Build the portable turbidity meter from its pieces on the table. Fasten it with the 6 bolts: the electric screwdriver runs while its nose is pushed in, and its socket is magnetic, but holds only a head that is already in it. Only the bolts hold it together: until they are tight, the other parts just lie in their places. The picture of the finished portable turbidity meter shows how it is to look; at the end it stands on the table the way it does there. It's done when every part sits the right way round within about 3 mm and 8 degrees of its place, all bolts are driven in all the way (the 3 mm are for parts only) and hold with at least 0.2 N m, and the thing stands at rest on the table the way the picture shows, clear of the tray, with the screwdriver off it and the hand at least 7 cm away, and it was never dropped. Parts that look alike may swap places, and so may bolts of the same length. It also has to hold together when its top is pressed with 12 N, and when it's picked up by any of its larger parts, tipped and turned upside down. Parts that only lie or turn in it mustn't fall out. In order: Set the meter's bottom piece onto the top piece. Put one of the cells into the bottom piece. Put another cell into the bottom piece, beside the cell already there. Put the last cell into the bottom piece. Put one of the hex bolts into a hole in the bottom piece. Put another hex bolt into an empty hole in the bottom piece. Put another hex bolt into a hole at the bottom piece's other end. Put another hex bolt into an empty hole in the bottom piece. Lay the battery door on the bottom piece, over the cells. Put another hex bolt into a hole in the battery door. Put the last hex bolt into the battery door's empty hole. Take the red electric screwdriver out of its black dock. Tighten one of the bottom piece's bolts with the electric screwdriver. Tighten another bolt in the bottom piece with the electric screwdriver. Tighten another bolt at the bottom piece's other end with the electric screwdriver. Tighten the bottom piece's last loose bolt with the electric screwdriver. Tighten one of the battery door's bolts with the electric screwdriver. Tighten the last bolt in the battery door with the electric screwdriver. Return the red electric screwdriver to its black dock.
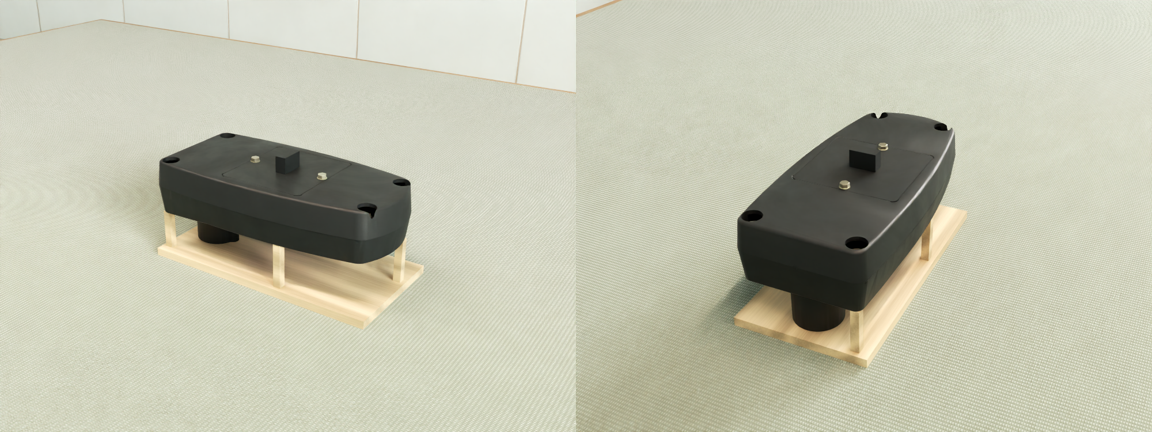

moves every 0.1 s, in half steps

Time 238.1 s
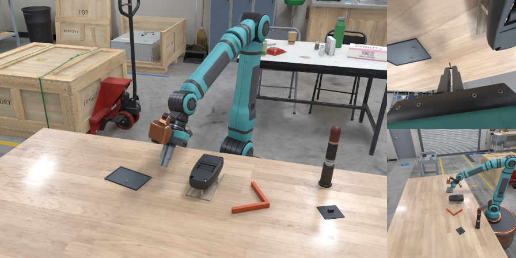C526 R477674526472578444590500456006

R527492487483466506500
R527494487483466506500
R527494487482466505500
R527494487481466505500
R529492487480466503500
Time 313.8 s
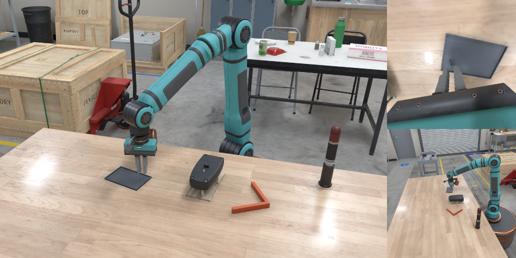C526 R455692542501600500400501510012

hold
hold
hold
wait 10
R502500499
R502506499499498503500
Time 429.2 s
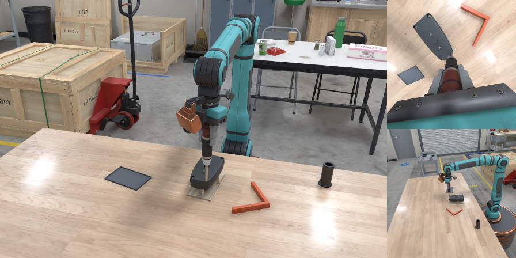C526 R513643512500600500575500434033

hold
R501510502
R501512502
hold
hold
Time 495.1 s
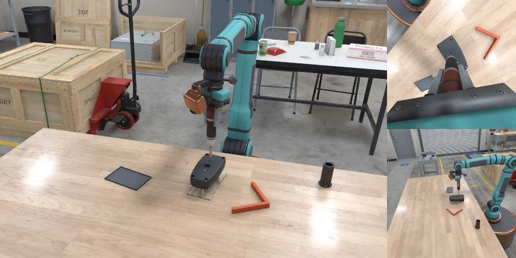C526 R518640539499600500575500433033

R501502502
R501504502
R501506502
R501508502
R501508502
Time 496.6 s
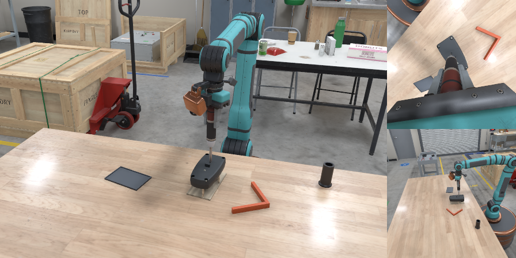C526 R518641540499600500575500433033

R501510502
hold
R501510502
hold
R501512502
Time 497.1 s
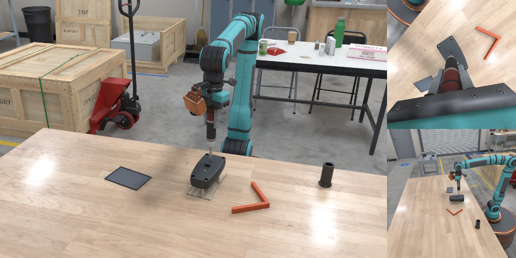C526 R518641540499600500575500433033

hold
hold
R501512502
hold
R501514502
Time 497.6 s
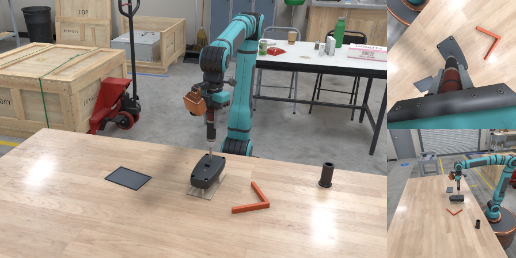C526 R518641540499600500575500433033

hold
hold
hold
hold
hold
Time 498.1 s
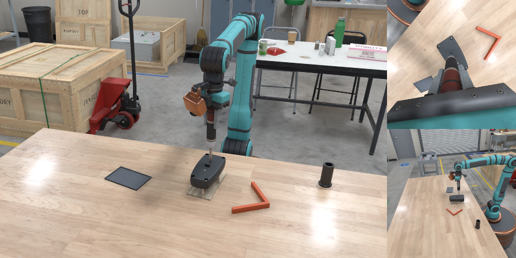C526 R518642540499600500575500433033

hold
hold
hold
hold
hold
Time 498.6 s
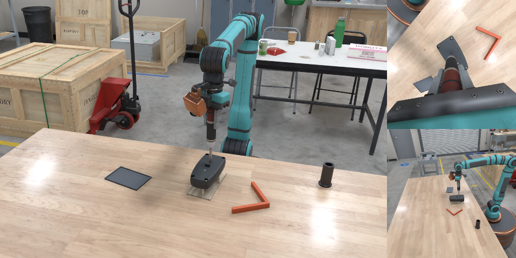C526 R518642540499600500575500434033

hold
hold
hold
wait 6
R497508493505500496500
R491500482514500492500
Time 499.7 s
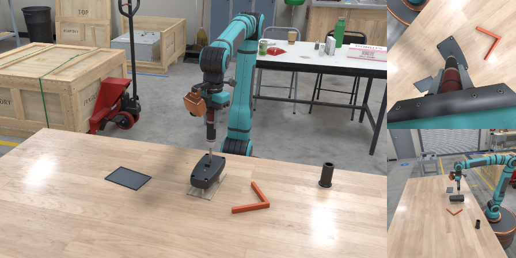C526 R518642539500600500575500433033

R486496469524500489500
R482494460529500487500
R482496458531500486500
R482500458529500487500
R485500467522500490500
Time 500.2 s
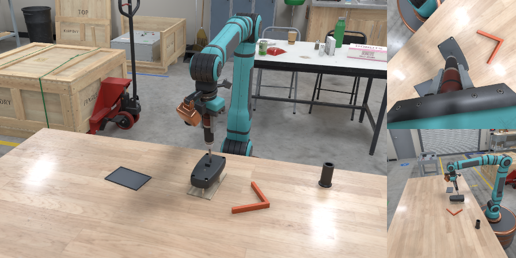C526 R515642532509598520575507434033

R490496480
R499492496498500501500
R507486512490500506500
R513482527480500510500
R518478540473500513500
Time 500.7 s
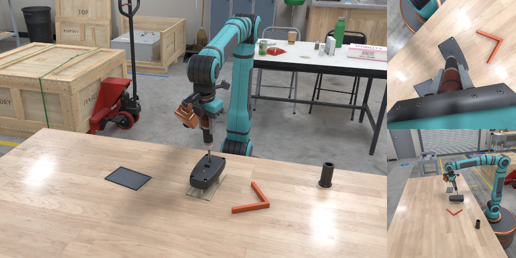C526 R514641531509598520575507434033

R520480548465500515500
R524480551463502516500
R518486542471502513500
R513490527481500507500
hold
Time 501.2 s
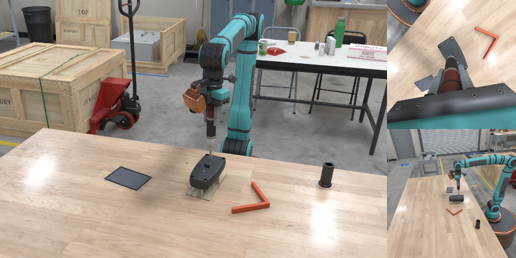C526 R518638539500600500574500433033

hold
hold
hold
hold
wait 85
R503484501
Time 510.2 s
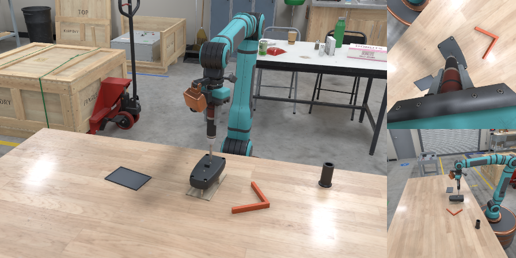C526 R518638540500600498575499434033

R507462502
R528442500
R559432499
R595434498
R623444496
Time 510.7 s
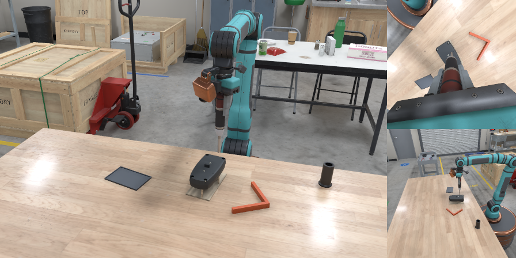C526 R528628539499600498575500433033

R638458497500500500500
R645472494
R647480493
R647484493
R648486495
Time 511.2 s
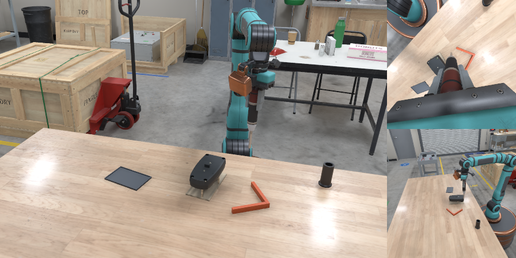C526 R556624538498600498575500434033

R650490494
R651494492
R651498492
R649500492502502499500
R650504494
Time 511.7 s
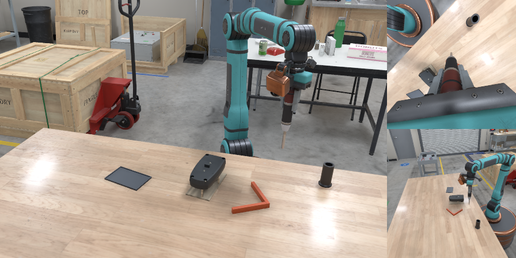C526 R585623536498600499574501433033

R648508495
R648514495501500497500
R645520494
R642526491
R628534492
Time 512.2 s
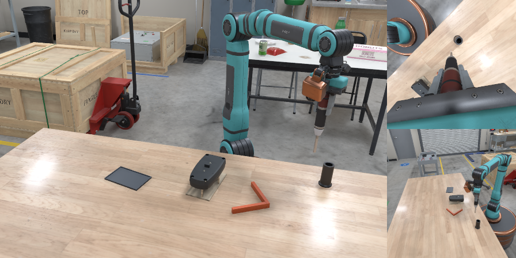C526 R613627535498600499574501433033

R602540493
R570542499
R540540500
R518542502
R507546502
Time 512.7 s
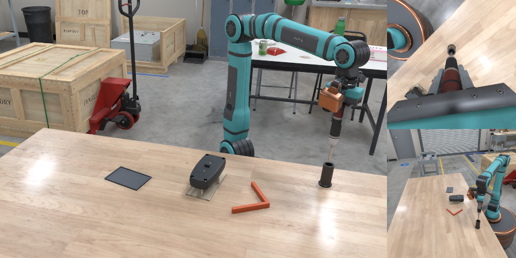C526 R625636534499600499574500433033

R503554503
R501562504
R501564502
R499564503
R499556503
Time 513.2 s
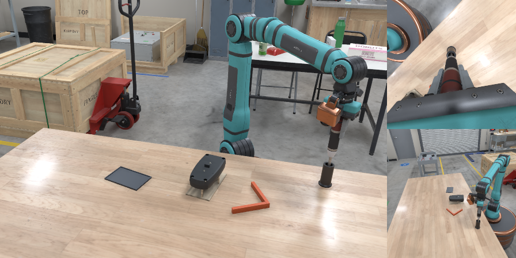C526 R625649534499600499574500433033

R499548503
R499534503
hold
hold
hold
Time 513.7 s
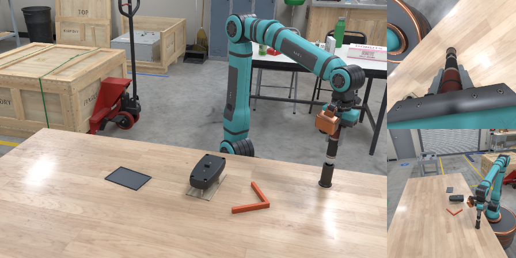C526 R625655534499600499574500433033

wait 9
R499496503
R499500503
R497506503
R497510503
R497512503
R499510503
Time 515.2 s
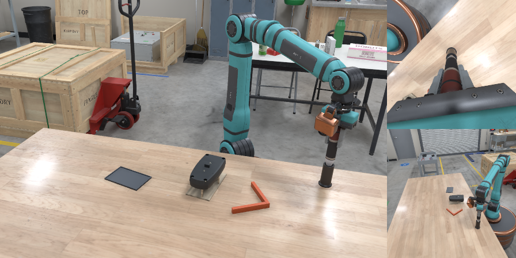C526 R625657534499600499574500433033

R499508503
R498506501
R498504501
hold
R499500503
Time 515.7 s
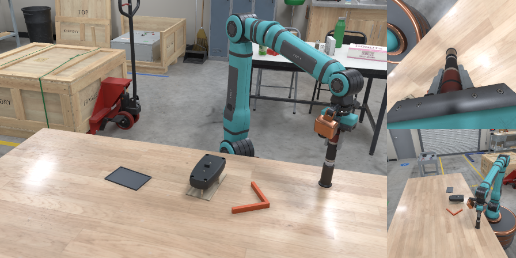C526 R625658534499600499574500433033

hold
hold
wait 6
R499502503500498500527
hold
hold
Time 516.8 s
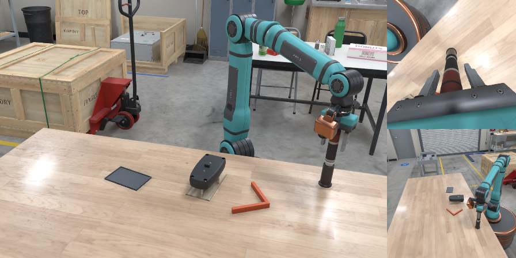C526 R625659534499600499575500434060

hold
R499496503
R498484501
R498468501
R498446501
R499424503
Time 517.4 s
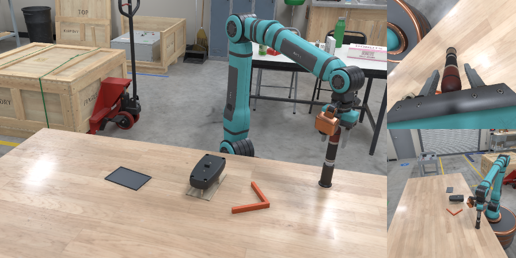C526 R625654534499600499575500434060

R500406504
R498396505
R498400505
R497412503
R497432503
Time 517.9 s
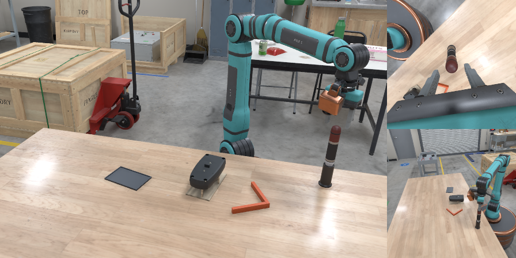C526 R625636534499600499575500434060

R499452503
R499472503
R499484503
hold
hold
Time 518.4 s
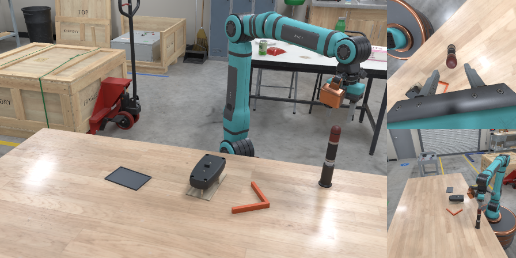C526 R625632534499600499575500434060

hold
hold
hold
hold
hold
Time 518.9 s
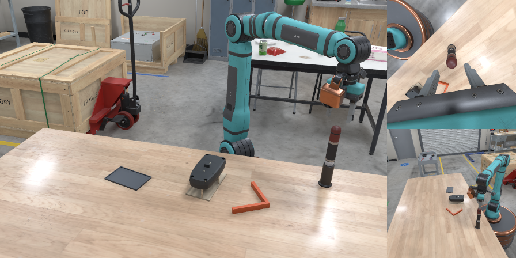C526 R625632534499600499575500434060

hold
hold
hold
hold
hold
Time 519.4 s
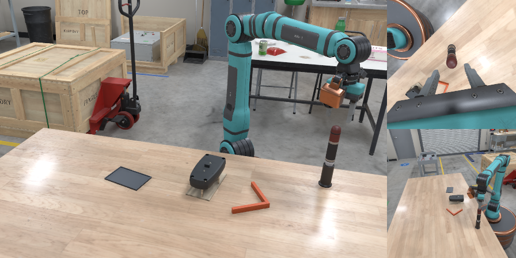C526 R625632534499600499575500434060

done
